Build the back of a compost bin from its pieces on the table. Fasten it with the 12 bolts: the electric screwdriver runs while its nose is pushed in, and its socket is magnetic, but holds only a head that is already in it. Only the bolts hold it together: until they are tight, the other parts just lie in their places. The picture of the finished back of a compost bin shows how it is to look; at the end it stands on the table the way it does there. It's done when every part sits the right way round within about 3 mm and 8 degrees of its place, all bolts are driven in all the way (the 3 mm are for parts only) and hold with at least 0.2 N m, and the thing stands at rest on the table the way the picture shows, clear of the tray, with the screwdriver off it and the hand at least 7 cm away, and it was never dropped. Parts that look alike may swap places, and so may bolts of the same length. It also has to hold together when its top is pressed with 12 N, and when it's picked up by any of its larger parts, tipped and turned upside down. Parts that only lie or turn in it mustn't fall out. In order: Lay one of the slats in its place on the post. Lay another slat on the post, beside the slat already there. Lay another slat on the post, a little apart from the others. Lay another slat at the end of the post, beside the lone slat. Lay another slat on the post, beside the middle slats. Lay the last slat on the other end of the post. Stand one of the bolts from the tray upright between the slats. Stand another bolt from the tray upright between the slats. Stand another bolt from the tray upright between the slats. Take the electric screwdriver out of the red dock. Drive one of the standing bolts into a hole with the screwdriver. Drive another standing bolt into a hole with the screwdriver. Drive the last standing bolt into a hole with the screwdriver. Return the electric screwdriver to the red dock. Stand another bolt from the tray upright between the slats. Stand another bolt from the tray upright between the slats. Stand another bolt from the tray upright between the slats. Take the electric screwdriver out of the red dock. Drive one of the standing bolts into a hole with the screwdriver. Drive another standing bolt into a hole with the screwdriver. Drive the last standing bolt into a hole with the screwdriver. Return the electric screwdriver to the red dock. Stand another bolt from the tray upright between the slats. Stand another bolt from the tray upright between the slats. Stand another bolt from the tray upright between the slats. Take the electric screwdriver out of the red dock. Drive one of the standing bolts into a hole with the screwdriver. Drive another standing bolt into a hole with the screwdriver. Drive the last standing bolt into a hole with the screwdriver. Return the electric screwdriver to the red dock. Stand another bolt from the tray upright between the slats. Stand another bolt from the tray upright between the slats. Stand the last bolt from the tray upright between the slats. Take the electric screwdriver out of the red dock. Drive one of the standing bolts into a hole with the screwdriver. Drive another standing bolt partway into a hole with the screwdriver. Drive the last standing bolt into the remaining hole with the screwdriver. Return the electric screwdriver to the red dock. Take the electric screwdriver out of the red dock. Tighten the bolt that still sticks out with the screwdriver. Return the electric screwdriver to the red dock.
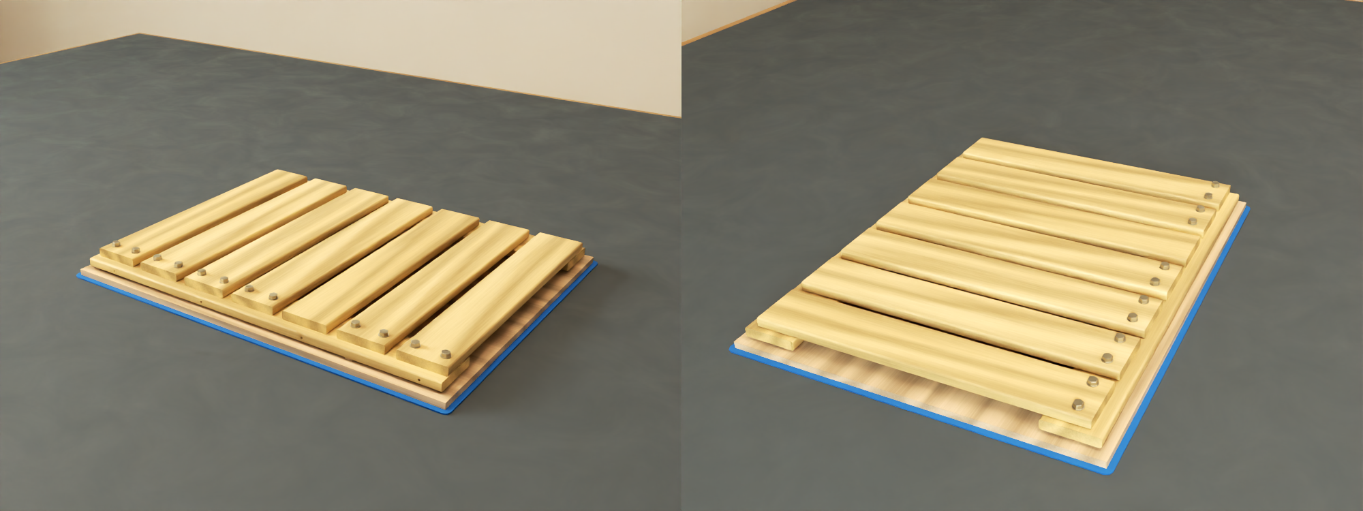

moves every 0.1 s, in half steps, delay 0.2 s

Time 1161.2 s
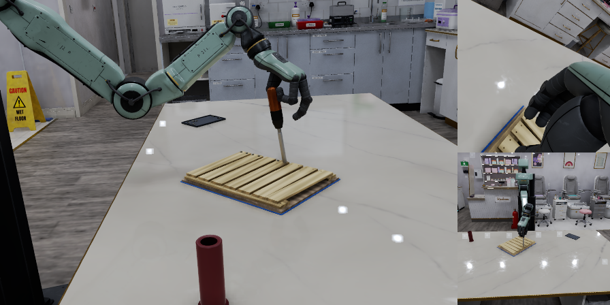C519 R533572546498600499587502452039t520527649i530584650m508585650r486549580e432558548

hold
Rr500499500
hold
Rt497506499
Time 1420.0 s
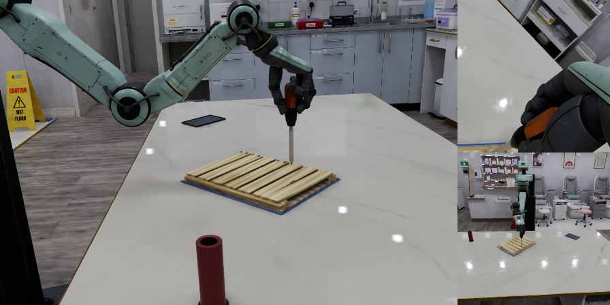C519 R534567539500600500596500527019t518536648i532572649m508576650r486552567e436559532

Ri495480492
hold
Rt507539484
Ri497480492
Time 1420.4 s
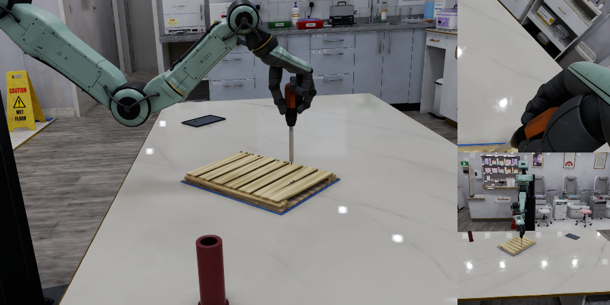C519 R534567539500600500596500527020t518536649i530573649m508576650r486552567e436559532

hold
hold
R500500500t505539483
R500506500
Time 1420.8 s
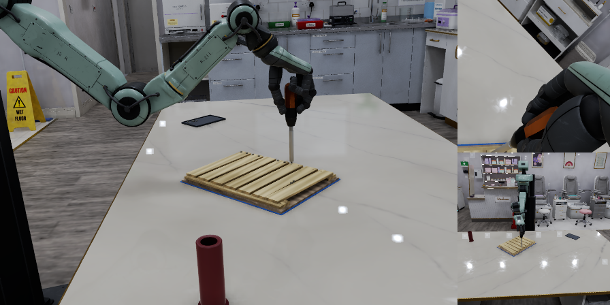C519 R534567539500600500596500527020t520536649i530573650m508576650r486552567e436559532

R500508500
R498508501
R497510500
R499510498
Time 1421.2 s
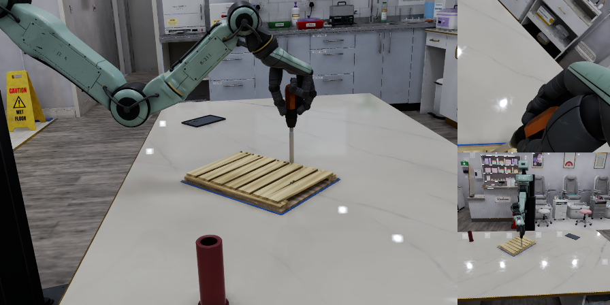C519 R534568539501600500596499527020t520536649i530573650m508576650r486552567e435560532

R500510500
hold
R498510501
hold
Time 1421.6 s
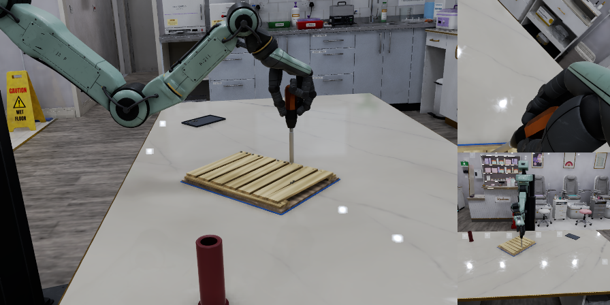C519 R534569539501600500596499527020t520536648i530573650m508576650r486552567e435560532

R500510500
Rt504539484
R499510498
R499512498
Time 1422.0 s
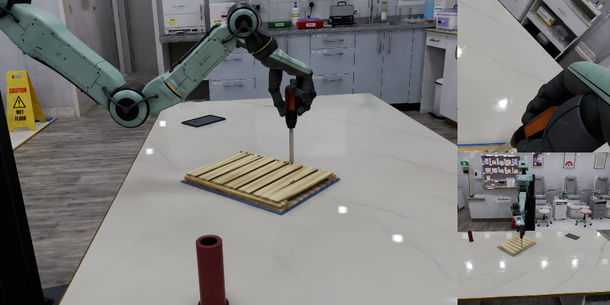C519 R534569539501600500596499527020t520536649i530573650m508576650r486552567e435560532

hold
hold
hold
hold
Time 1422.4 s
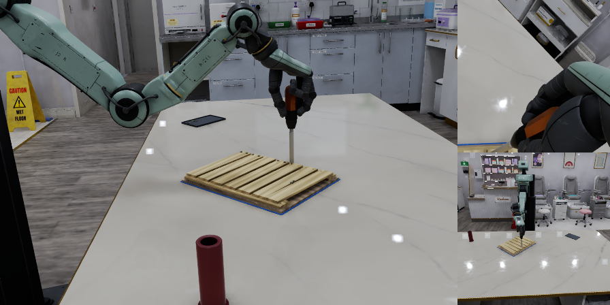C519 R534569539501600500596499528019t519536648i530573650m508576650r486552567e435560532

hold
R498512501
hold
hold
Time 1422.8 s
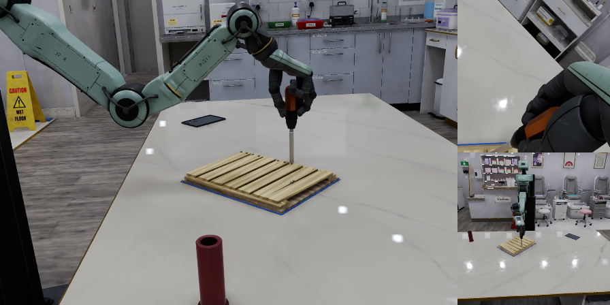C519 R534569539501600500596499528019t519536648i530573650m508576650r486552567e435560532

hold
hold
hold
hold
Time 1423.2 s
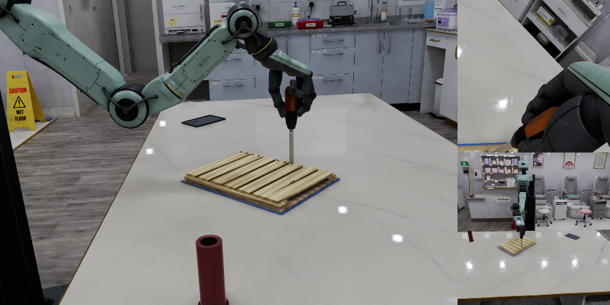C519 R534569539501600500596499528019t519536648i530573650m508576650r486552567e435560532

Rt506539484
R500512500
hold
hold
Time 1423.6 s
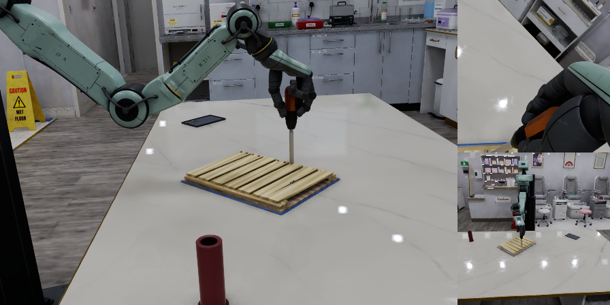C519 R534569539501600500596499528019t519536648i530573650m508576650r486552567e435560532

hold
hold
R499512498
hold
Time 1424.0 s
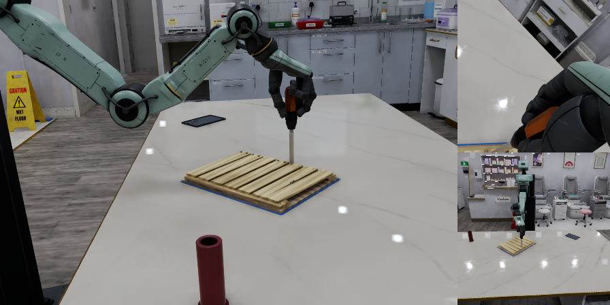C519 R534569539501600500596499528019t519536648i530573650m508576650r486552567e435560532

hold
hold
hold
hold
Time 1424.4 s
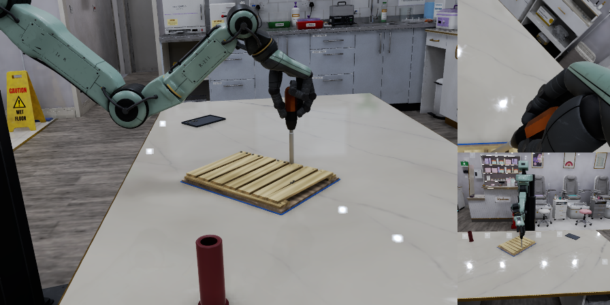C519 R534570539501600500596499528019t519536648i530573650m508576650r486552567e435560532

hold
hold
hold
R500512500
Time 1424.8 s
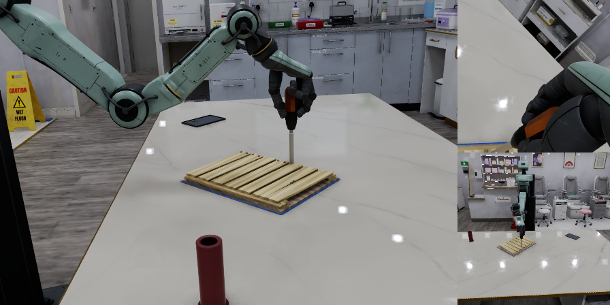C519 R534570539501600500596499528019t519536648i530573650m508576650r486552567e435560532

hold
hold
hold
hold
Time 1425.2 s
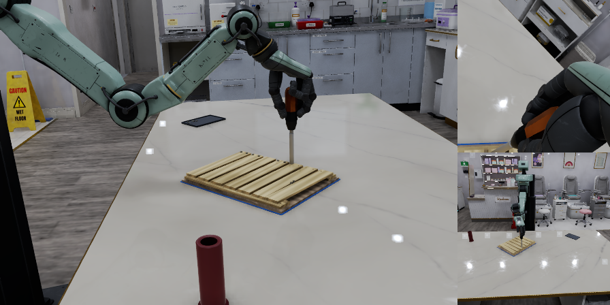C519 R534570539501600500596499528019t519536648i530573650m508576650r486552567e435560532

hold
hold
hold
R499512498
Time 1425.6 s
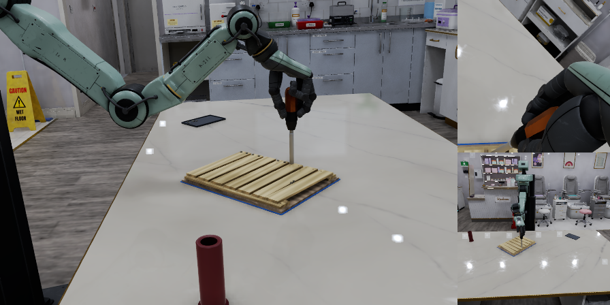C519 R534570539501600500596499528019t519536648i530573650m508576650r486552567e435560532

hold
hold
hold
hold
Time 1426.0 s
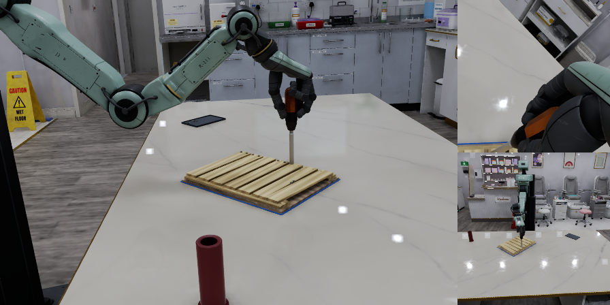C519 R534570539501600500596499528019t519536648i530573650m508576650r486552567e435561532

hold
hold
R498512501
Rt511538484
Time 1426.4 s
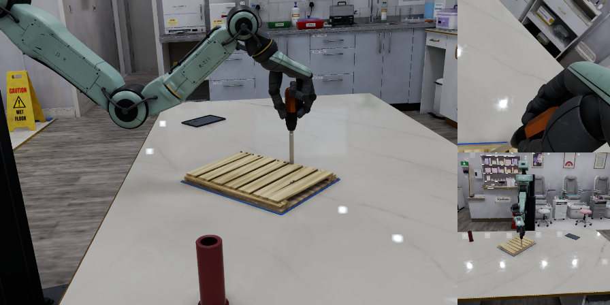C519 R534570539501600500596499528019t515536648i530572649m508577650r486552567e435561532

R500510497t522539484i497486494m499478490
Rt525539484
Ri497483492
R500512500t512538484i496480492
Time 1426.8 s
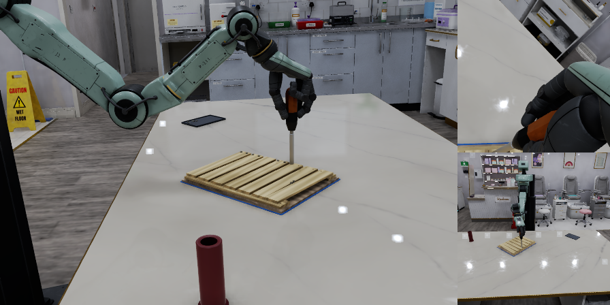C519 R534570539501600500596499528019t517537648i531572649m509577650r486552567e435561532

Rt506538484i496478491m498480491
Rt503538484
hold
R500510500t502538484
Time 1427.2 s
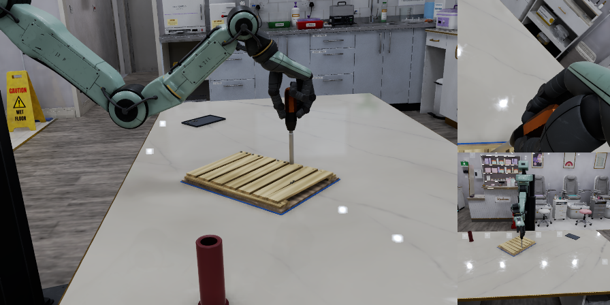C519 R534570539501600500596499528019t524536648i531574650m507574649r486552567e435561532

hold
Rt502538484
hold
Rt502538484
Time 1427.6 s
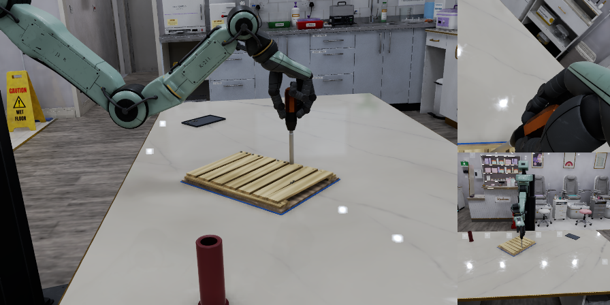C519 R534570539501600500596499527019t523537648i531574649m507575649r486552567e435561532

hold
hold
hold
Rt502538484
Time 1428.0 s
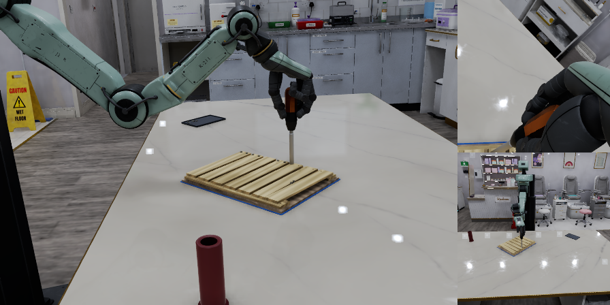C519 R534570539501600500596499527019t522537648i531574649m507575649r486552567e435561532

hold
hold
hold
hold
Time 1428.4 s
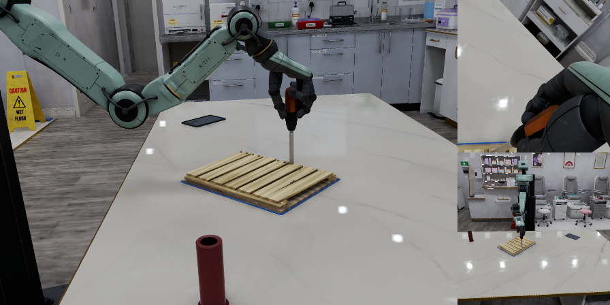C519 R534570539501600500596499527019t520537648i531574649m507576649r486552567e435561532

hold
hold
hold
hold
